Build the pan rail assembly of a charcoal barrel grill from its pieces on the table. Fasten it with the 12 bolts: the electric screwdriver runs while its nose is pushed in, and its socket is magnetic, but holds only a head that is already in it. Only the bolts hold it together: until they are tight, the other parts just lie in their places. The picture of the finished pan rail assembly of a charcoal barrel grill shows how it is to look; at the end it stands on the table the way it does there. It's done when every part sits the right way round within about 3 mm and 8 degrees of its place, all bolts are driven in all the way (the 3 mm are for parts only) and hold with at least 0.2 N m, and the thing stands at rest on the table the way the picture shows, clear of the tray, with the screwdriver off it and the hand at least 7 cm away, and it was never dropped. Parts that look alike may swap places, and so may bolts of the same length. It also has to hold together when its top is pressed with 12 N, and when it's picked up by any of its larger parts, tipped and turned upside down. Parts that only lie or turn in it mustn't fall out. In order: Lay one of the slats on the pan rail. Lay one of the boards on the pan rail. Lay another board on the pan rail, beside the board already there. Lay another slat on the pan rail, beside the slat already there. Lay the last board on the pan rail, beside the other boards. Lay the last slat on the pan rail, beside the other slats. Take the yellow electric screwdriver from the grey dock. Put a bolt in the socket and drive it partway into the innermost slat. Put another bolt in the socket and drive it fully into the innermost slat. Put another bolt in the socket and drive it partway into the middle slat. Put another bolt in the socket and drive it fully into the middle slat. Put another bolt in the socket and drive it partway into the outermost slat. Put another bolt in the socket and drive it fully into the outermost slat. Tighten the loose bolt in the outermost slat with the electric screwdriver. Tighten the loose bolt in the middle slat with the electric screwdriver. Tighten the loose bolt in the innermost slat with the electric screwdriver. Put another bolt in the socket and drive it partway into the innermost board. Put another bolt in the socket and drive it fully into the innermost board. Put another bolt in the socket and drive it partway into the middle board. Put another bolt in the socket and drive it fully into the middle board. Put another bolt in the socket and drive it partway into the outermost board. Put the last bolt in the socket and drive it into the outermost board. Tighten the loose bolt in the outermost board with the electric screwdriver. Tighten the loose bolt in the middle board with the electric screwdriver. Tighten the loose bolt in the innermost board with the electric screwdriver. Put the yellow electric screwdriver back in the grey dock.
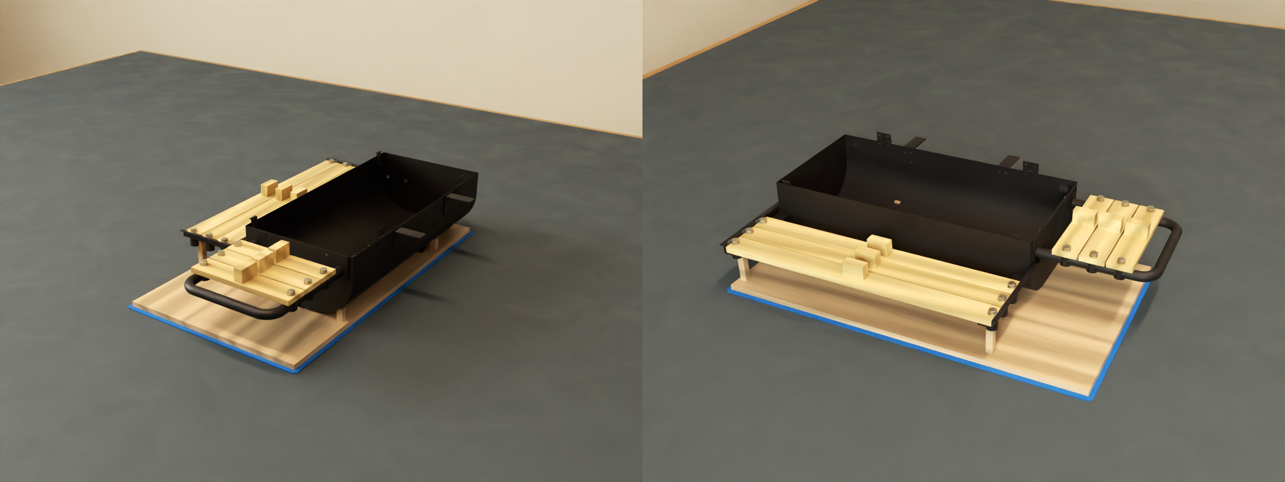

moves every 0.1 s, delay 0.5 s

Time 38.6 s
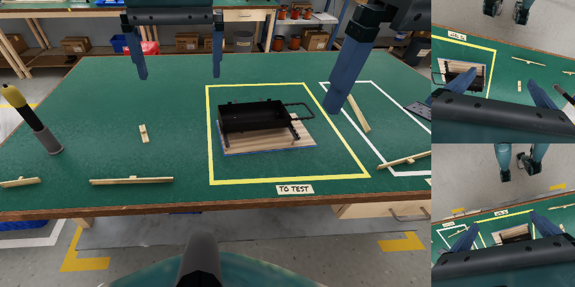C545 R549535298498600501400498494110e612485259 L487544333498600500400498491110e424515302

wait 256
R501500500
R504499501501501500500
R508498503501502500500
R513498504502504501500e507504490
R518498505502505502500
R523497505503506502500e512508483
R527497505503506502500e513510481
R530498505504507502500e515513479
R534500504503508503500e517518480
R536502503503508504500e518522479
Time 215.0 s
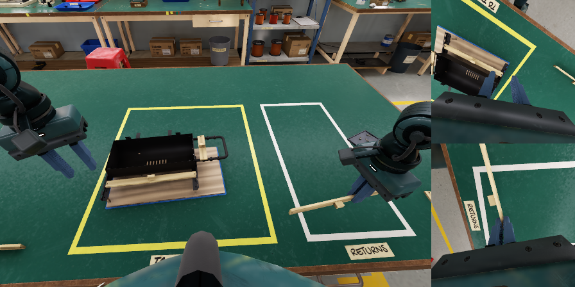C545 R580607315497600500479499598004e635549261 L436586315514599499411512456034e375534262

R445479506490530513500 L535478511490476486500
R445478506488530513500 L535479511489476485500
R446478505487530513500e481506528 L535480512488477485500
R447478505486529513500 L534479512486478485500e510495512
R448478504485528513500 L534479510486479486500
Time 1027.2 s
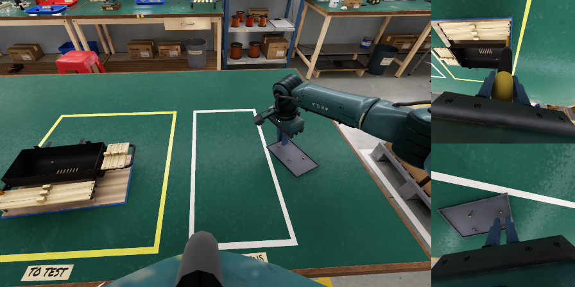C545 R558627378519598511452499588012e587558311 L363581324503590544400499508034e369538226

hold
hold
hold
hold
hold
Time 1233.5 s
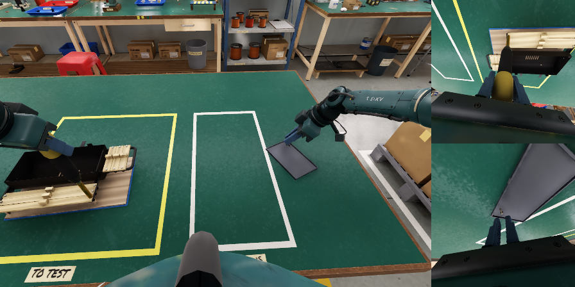C545 R564629382455588518459498409012e600545307 L420582324503590544400500508035e370543244

hold
hold
hold
hold
hold
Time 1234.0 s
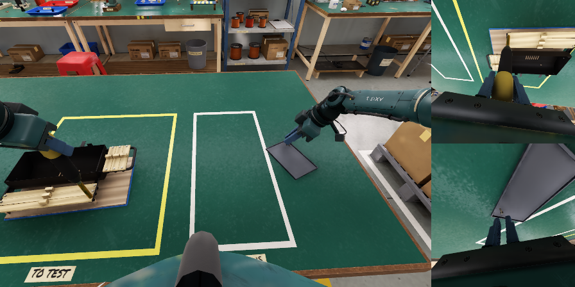C545 R564629382455588518459498409012e600545307 L420582324503590544400500508035e370543244

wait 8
R500501500500499500500
R500503500500498500500
R500505500500497500500
R500505500500497500500
R499505500
R499504500500499500500
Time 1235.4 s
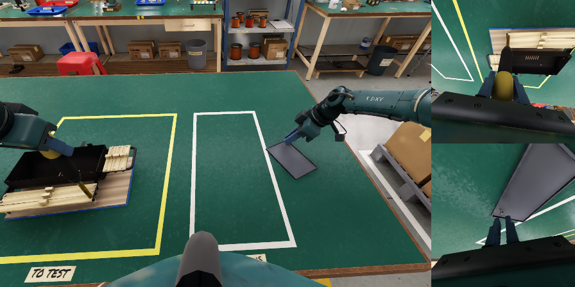C545 R564629382455588518459498409012e600545307 L420582324503590544400500508035e370543244

R499504500500499500500
R500503500500499500500
R500504500
R500504501
R500504500
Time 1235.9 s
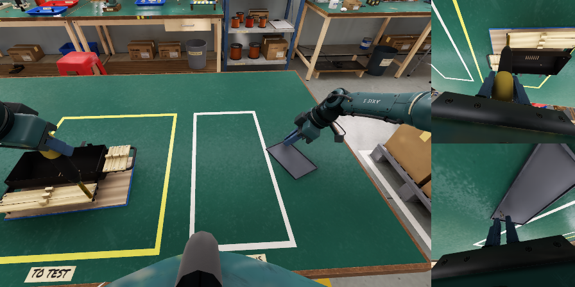C545 R564631382455588517463498407012e599548307 L420582324503590544400500508035e370543244

R500503500
hold
R500500500 L500499500
hold
hold
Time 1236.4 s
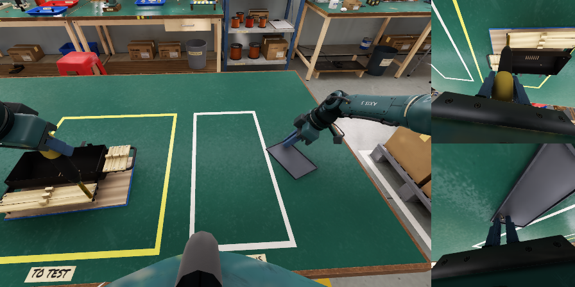C545 R564633382454588516464498407012e598549308 L420582324503590544400500508035e370543244

hold
hold
hold
hold
hold
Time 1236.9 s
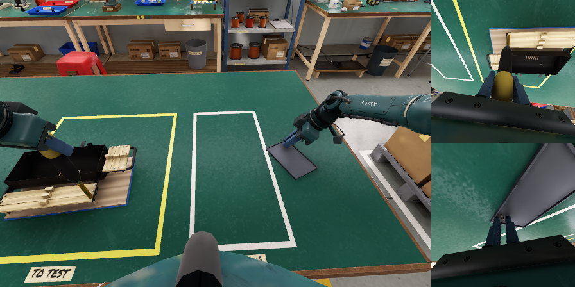C545 R564633382454588516464498407012e598549308 L420582323503590544400500508035e370543244

hold
hold
R500500500500500500488
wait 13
R500495499
R499491496
R495492491
R492497486
R493502487
R496504491
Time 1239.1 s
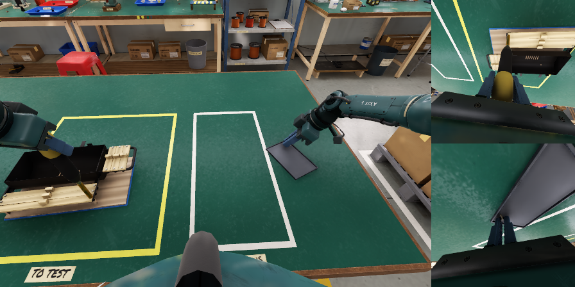C545 R564633382454588516464498407006e598549308 L420582323503590544400500508035e370543244

R497506496
R499506499
R499504500
hold
hold
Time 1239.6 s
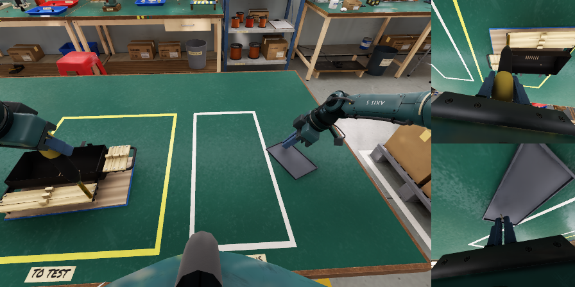C545 R562631377455588516464499407006e602545306 L420582324503590544400500508035e370543244

R500500500
hold
hold
hold
hold
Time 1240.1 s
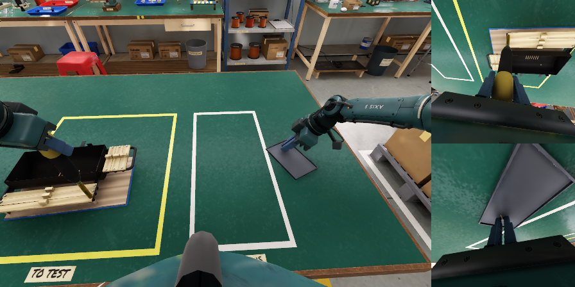C545 R561633376454588516464498407006e602546306 L420582323503590544400500508035e370543244

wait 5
R500500500500500500515
R500500500500500500506
hold
R500495500501499500500
R500487500501497499500
R501487500504489496500
R501494499508478492500
R502499499511470490500
R502500500512466489500
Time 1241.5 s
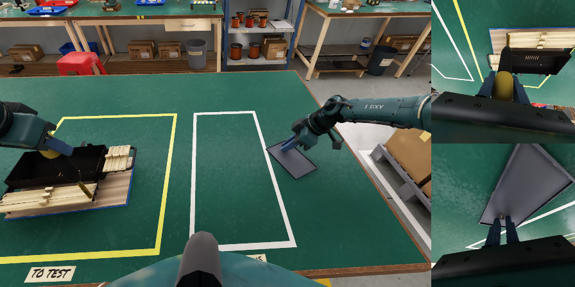C545 R561633376454588516464498407012e602546306 L420582323503590544400500508035e370543244

R502500500512464489500
R502501499511463489500
R502500499510463489500
R502500499510463489500
R502500500510463490500
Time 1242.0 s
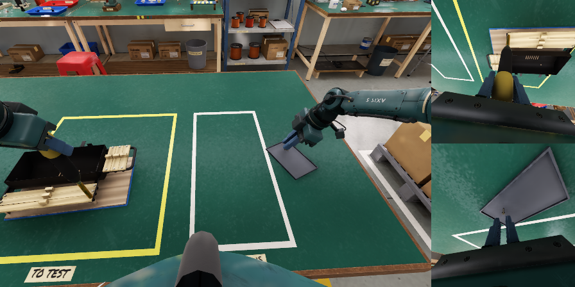C545 R562629376459590513497513401012e602543306 L420582323503590544400500508035e370543244

R502500500509463490500
R502500499507462490500
R502499499506462491500
R502499499506462491500e493497504
R502499499505461492500 Le500500500
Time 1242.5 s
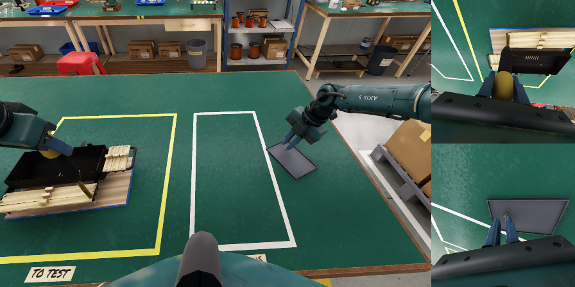C545 R563629377471595508562525426012e600543307 L420582323503590544400500508035e370543244

R501499499504461492500e493498504
R503502498503461492500
R502498500503461492500 L500500500
R503500499501461493500
R502500499500461493500
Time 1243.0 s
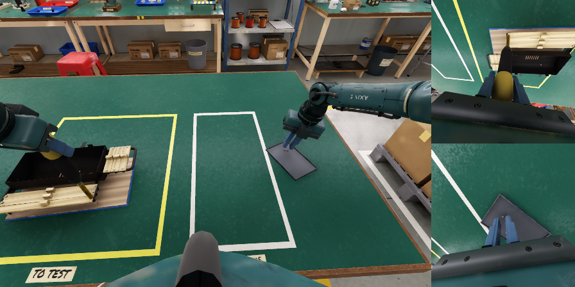C545 R563630377482598505597518486012e597545308 L420584323503590544400500508035e370544244

R502500499500461494497
R501499499499462494505
R502499500499465494500
R502502500499473496500
R502506500499483498500
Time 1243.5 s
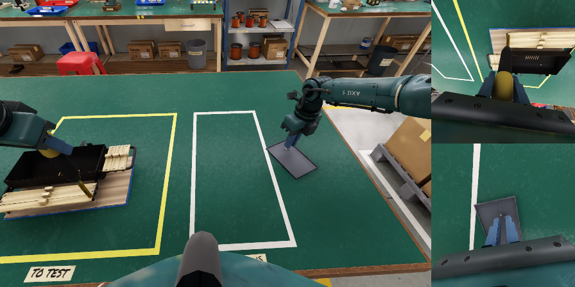C545 R564627376494600501584505554012e594542310 L420581324503590544400500508035e370543244

R501507500499492499500
R500503500500497499500
hold
hold
hold
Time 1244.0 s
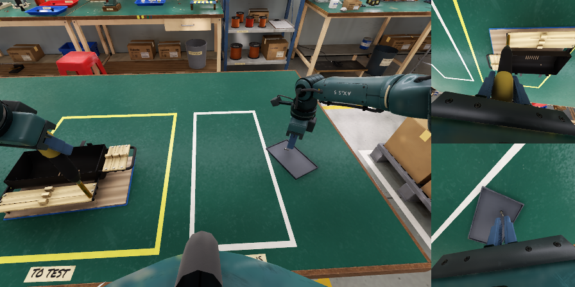C545 R564628375503600499540499592007e591543312 L420581324503590544400500508035e370543244

hold
hold
hold
hold
hold
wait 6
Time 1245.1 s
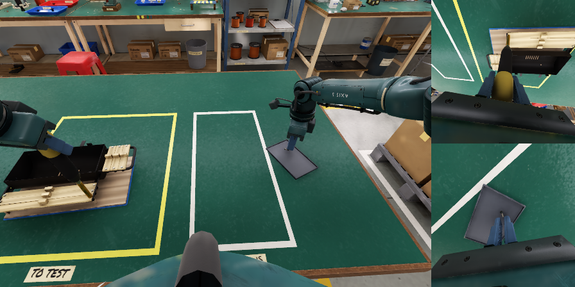C545 R564629375504600499536499593007e590544312 L420581323503590544400500508035e370543244

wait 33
R500502500
R500503500500499500500
R499505501500498500500
R500505501500498500500
R500505500500498500500
R500504500
R499504500500499500500
R499503500
R500503500
R500503500
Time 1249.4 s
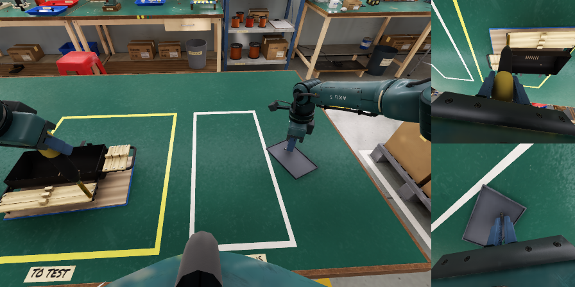C545 R564631375504600499534499594007e589545312 L420581323503590544400500508035e370543244

R500503500
R500503501
R500503501
R500503500
R500501500 L500499500
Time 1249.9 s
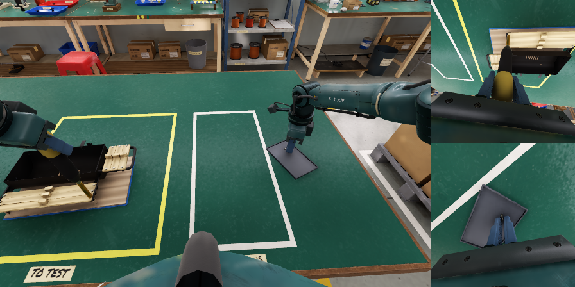C545 R564633375504600499533499594007e589547312 L420581323503590544400500508035e370543244

hold
hold
hold
hold
hold
hold
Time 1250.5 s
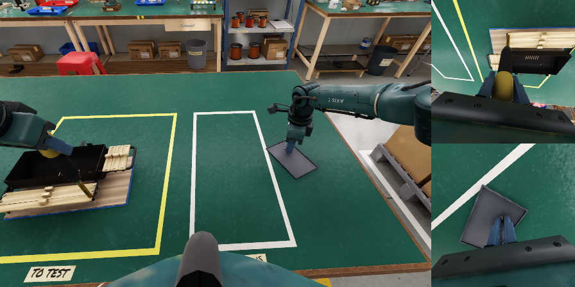C545 R564633376504600499533499595007e588547312 L420581323503590544400500508035e370543244

hold
hold
hold
R500501500500500500493
hold
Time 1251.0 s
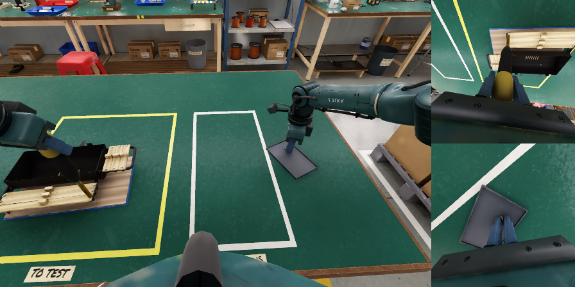C545 R564633376504600499533499594007e588547312 L420581323503590544400500508035e370543244

hold
hold
hold
hold
hold
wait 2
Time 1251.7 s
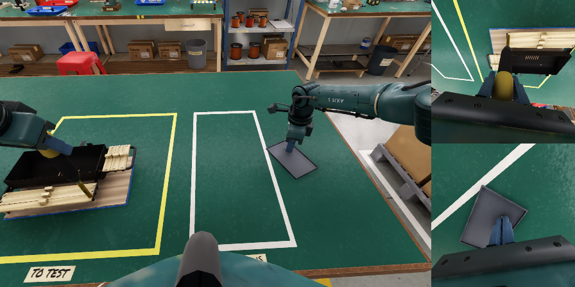C545 R564633376504600499533499594002e588547312 L420581323503590544400500508035e370543244

hold
hold
hold
hold
hold
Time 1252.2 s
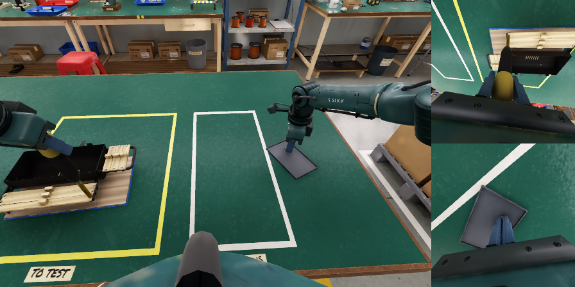C545 R564633376504600500533499594002e588547312 L420581323503590544400500508035e370543244

hold
hold
hold
hold
hold
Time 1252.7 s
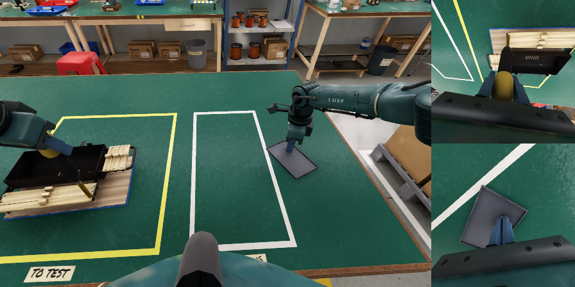C545 R564633376504600500533499594002e588547312 L420581323503590544400500508035e370543244

hold
hold
hold
hold
hold
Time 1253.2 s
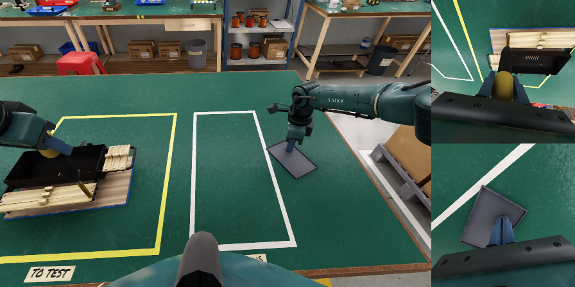C545 R564633376504600500533499594002e588547312 L420581323503590544400500508035e370543244

hold
hold
hold
R500500499
R500496499 L500492500
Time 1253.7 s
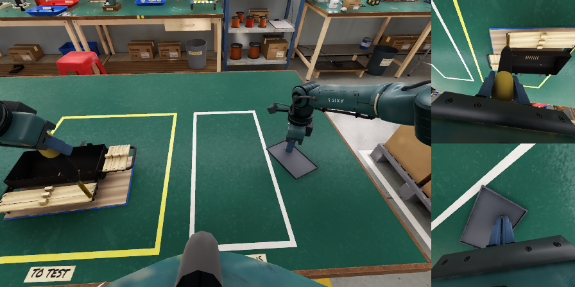C545 R564633376504600500533499594002e588547312 L420581323503590544400500508035e370543244

R500490499 L501483500
R497483496500499504500 L500472499
R492480491500498509500 L501468499
R484485482500496516500 L512472499
R475492473500495524500 L526480500
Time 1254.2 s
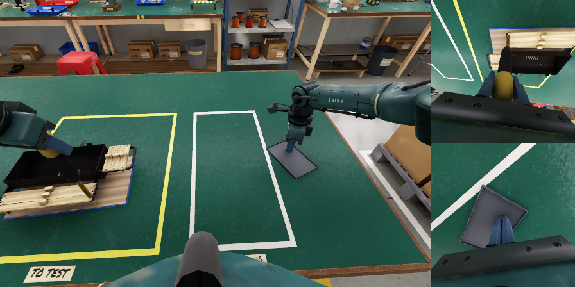C545 R564633375504600499533499595002e588547312 L420581323503590544400500508035e370543244

R471497469500494528500 L540490500
R470496469500494530500 L550497501
R470496469501494530500 L554500500e522499549
R473496469501494530500 L554500500
R474496468502494530500 L553499500
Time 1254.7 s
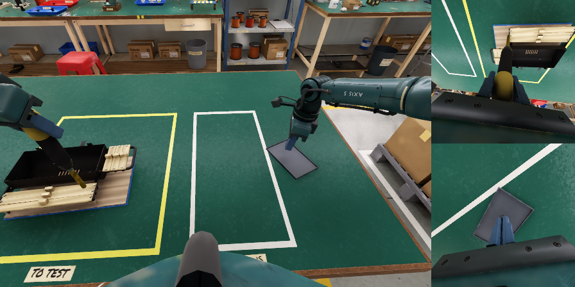C545 R559626370488599499528504596002e596543309 L424568323503590544400500508035e371541248

R474497467503495530500 L552499499e535497547
R474494468504496530500 L552497500
R476493469504496530500 L552498499
R476492469505497529500 L553498500e545491537
R476491469505497529500 L553498500e544480530
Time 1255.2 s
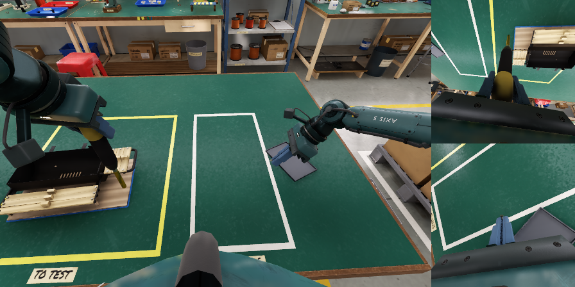C545 R545626354441580496513515598002e612552297 L449570324503590544400499508035e380544271

R476491468505498529500e501529482 L553498500
R478491470505498528500 L553498500
R481492476504499523500 L554499500501501499500
R484496481503499517500 L553500500
R484497488502500511500 L550500499e548493511
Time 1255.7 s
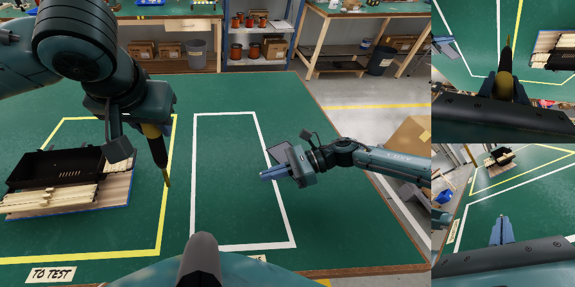C545 R533620337408540495499511599002e619565284 L477567324503590544400499508035e400540294

R483499493501500506500 L543502499
R485500497 L528507500
R489500499 L512511501
R493500500 L502509500
hold
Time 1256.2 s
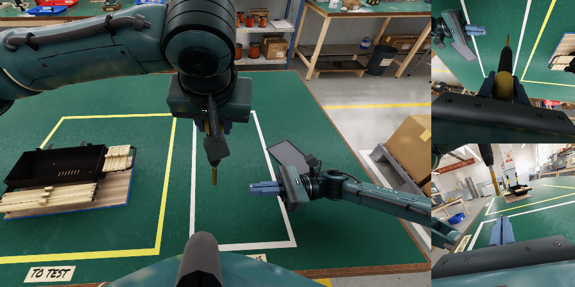C545 R524616324400501495495503600002e618578277 L504567325503590544400499508035e426533306

R500500499
L500499500
hold
hold
hold
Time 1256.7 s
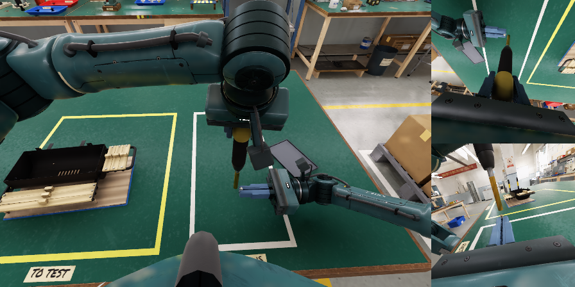C545 R518616323400498495495502600002e615581277 L514570325503589545400500508035e438533309

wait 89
R498500500
R496499500
R495498500
R495498500
R495498500
R495498500501499500500
R497498500
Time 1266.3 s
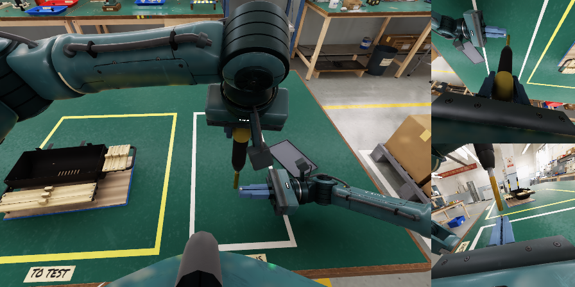C545 R517616323400498495495502600002e615581277 L514570325503589545400500508035e438533309

R499498500500500500500
R501497499
R501497499
R500500500
hold
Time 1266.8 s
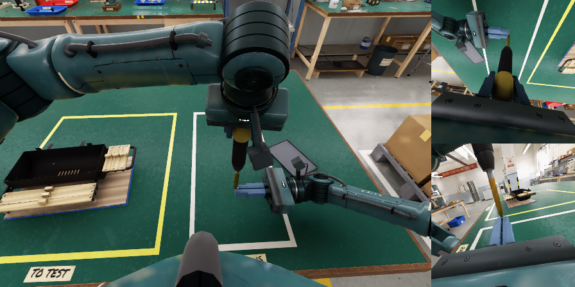C545 R515615323400498494494501600002e614582278 L514570325503589545400500508035e438533309

hold
hold
hold
hold
hold
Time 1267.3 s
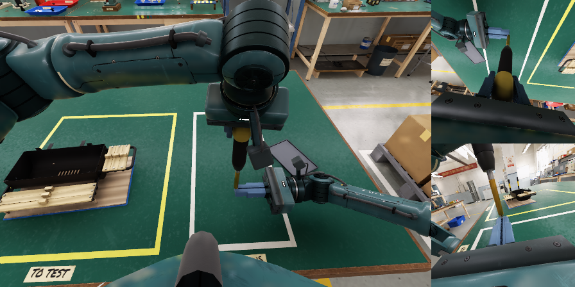C545 R515614323400498494494502600002e615581278 L514570325504589545400500508035e438533309

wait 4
R499499500
R497499499
hold
R498499500500500500500
R499499500500500498500
R499499500500500495500
R501499500501500492500
R502499500501500490500
R502499500501500490500
